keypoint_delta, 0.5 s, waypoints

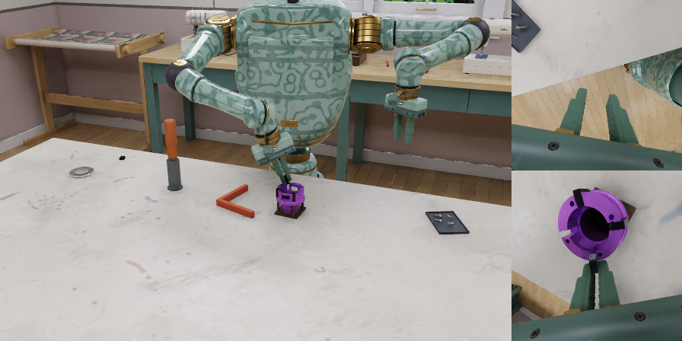R 75 621 1370, 35 93 6, -92 36 -17, 7. L 415 532 1443, 1 100 0, -61 0 79, 27. Base. Camera 705, -1 40 92, 100 1 0

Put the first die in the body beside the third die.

R540494506422524487431507489 L500500500 B500500500
